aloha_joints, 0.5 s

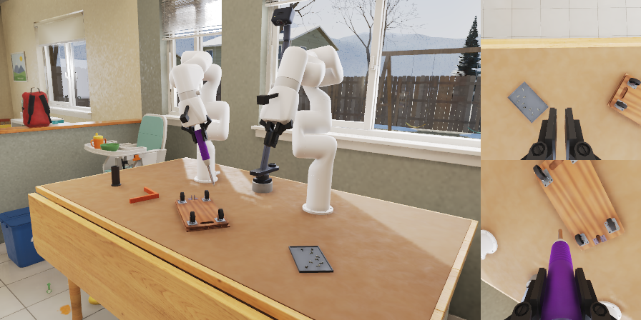R joints 29 -13 4 120 18 72 3, 374 -48 302, -13 25 -96, 40 -87 -28, 31. L joints -37 -32 24 131 23 56 -24, 483 372 352, 41 -1 -91, -2 -100 0, 9. Camera 1305 929 500, -76 -62 -21, -64 77 2
[-0.646, -0.557, 0.412, 2.295, 0.393, 0.979, -0.417, 0.10, 0.507, -0.232, 0.072, 2.102, 0.312, 1.256, 0.049, 0.35]

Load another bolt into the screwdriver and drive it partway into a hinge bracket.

[-0.946, -0.438, 0.684, 2.069, 0.186, 1.123, 0.305, 0.11, 0.492, -0.379, 0.156, 2.227, 0.087, 1.298, 0.177, 0.00]
